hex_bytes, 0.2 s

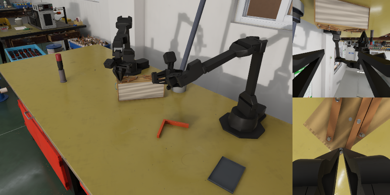R -148 520 1099, 0 100 -5, 90 -3 -44, 6. L 66 426 955, -39 28 88, -91 -2 -41, 66. Camera 664, 0 50 86, 100 -1 0

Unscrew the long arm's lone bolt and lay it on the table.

8018068017EF7FF33CFFF800800800800800800000
